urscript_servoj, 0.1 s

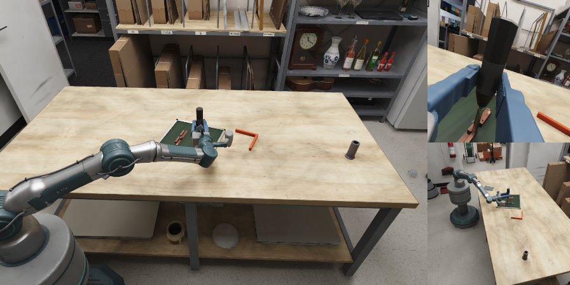R joints 62 70 46 101 72 62, 631 -631 147, 99 12 2, 12 -99 0, 33. Torso joints 11. Base. Camera -473 -708 926, 77 2 -63, 3 -100 1
servoj([1.0814, 1.2238, 0.8101, 1.7620, 1.2493, 1.0736])
rq_move(163)
set_torso([0.011])
set_base([0.000, 0.000, 0.0000])

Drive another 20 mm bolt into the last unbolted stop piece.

servoj([1.0810, 1.2273, 0.8119, 1.7600, 1.2476, 1.0699])
rq_move(253)
set_base([0.000, 0.000, -0.0002])
